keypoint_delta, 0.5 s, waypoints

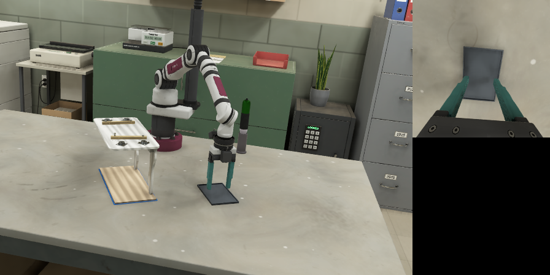R 99 633 1392, -1 100 0, 94 1 34, 58. Camera 669, 3 32 95, 100 -9 0

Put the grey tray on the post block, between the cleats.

R499517500
